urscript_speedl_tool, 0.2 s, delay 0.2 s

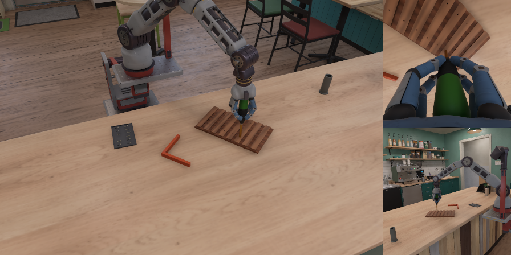R 204 784 979, 7 100 -4, 99 -6 11, 7, tips 20 -10 145, 18 13 146, -18 12 145, -18 -11 145. Base. Camera 928, 0 66 75, 100 0 0

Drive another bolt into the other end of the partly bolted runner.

speedl(in_tool([0.000, 0.000, 0.000, 0.00, 0.00, 0.00]), a=5)
rq_move(255)
set_thumb([0.000, 0.000, 0.000])
set_index([0.000, 0.000, 0.000])
set_middle([0.000, 0.000, 0.000])
set_ring([0.000, 0.000, 0.000])
set_base([0.000, 0.000, 0.00])
